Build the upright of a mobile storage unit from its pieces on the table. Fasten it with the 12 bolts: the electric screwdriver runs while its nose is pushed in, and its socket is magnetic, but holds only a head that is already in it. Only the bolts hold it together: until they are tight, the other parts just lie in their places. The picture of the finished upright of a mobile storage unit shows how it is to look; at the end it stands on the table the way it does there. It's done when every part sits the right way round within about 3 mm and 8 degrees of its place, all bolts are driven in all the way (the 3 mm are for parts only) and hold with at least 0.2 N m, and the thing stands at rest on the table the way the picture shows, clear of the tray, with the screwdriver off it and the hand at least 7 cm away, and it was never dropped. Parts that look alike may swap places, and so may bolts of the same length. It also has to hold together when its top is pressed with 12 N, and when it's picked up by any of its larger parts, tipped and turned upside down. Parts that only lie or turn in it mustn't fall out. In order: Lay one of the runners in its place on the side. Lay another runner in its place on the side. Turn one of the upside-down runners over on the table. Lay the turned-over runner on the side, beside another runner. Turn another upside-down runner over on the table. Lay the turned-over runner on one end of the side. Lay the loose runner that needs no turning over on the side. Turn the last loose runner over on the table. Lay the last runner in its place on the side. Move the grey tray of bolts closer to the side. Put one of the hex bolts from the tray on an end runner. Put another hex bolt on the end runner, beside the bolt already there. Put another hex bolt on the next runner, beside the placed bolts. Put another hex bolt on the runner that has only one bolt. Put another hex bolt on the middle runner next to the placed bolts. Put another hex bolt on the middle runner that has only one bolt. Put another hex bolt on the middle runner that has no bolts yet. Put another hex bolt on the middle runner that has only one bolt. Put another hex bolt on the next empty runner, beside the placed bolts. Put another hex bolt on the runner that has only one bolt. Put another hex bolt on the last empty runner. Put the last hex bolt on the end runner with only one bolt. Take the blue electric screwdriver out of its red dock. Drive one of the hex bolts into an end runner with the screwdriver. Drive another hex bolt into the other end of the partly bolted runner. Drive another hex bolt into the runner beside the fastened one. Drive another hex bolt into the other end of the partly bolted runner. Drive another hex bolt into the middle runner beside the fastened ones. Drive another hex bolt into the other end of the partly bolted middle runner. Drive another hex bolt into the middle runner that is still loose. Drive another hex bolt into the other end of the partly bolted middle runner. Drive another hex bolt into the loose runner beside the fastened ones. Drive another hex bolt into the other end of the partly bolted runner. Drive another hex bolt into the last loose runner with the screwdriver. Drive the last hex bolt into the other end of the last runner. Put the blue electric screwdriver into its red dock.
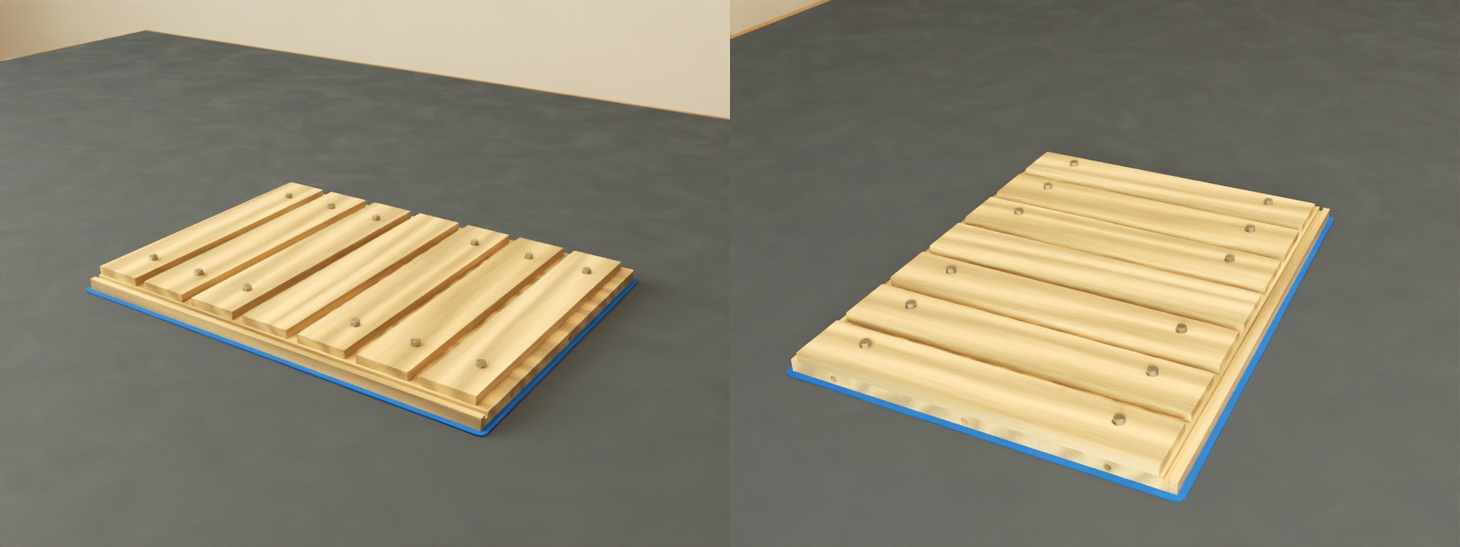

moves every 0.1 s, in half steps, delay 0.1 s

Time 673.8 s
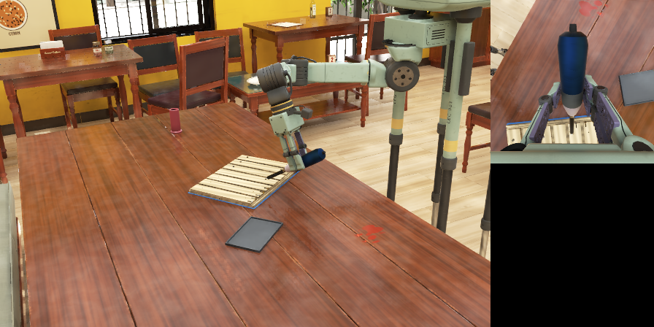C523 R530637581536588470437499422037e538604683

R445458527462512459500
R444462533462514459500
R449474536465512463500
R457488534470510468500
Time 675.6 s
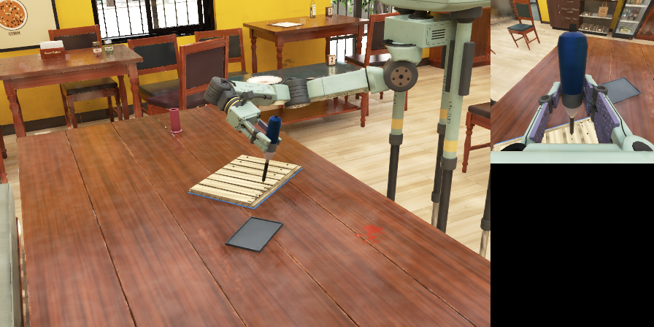C523 R513628592561545435427499432037e541622691

hold
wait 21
R497500503
R495502505
R493504506
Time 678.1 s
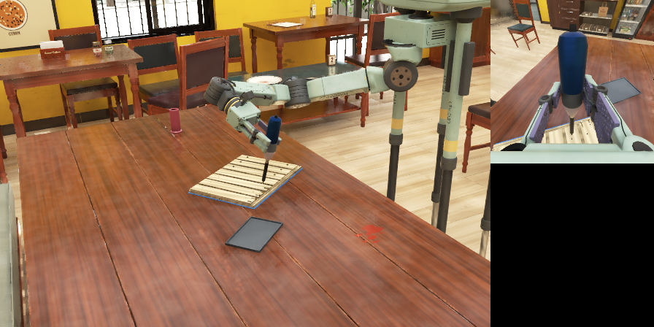C523 R512628592561545435427499431037e540622691

R493504506
R495504505
R497504505
R497504505
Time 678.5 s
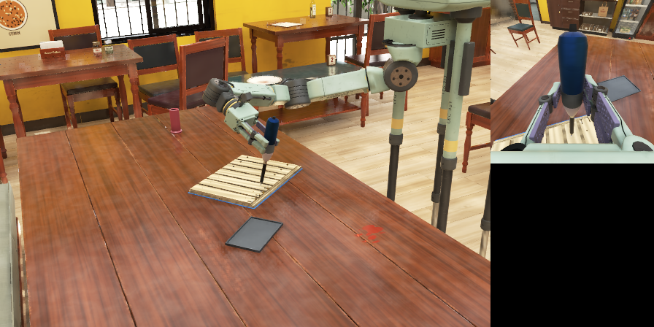C523 R511630593561545435427499431037e541622691

R498502502
R500502500
hold
R498500498
hold
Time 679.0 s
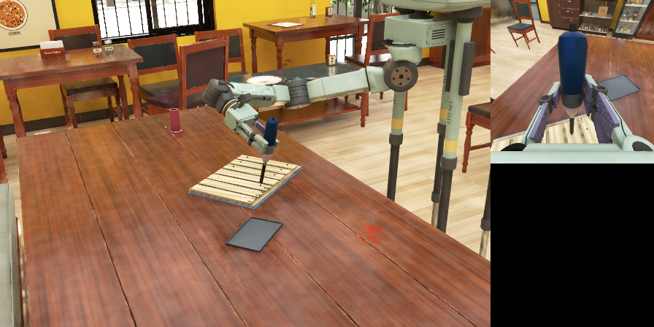C523 R511630593561545435427499431037e541622691

R502500500
R505500503
R502498500
R497498497
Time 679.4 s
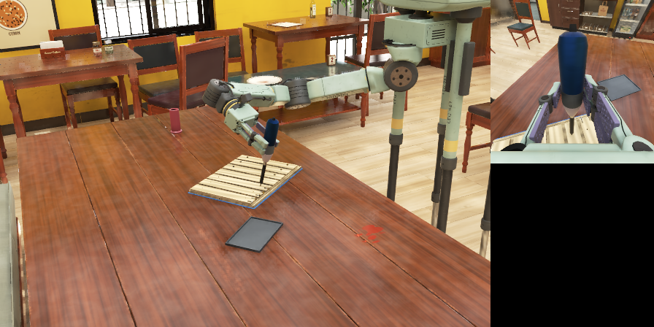C523 R511630594561545434427499431037e541623691

R500498498
R504498501
R504498499
hold
